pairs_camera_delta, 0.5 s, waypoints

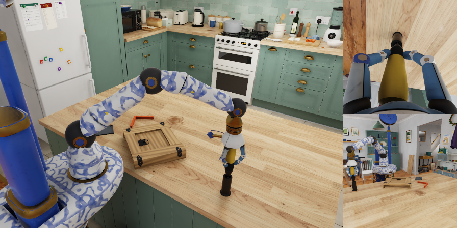R 247 197 1063, 3 87 48, 73 -35 58, 29, tips 0 -31 146, 15 7 146, -17 9 146. Base. Camera 868, 0 -87 -49

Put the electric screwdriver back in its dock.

position x=+0 y=+6 z=+3 rotation rx=-0.1 ry=+0.0 rz=+0.0 grip=-15 thumb thumb_x=-1 thumb_y=+35 thumb_z=-18 index index_x=-22 index_y=-19 index_z=-17 middle middle_x=+34 middle_y=-27 middle_z=-33 | base forward=+0 left=+0 turn_left=+0.0
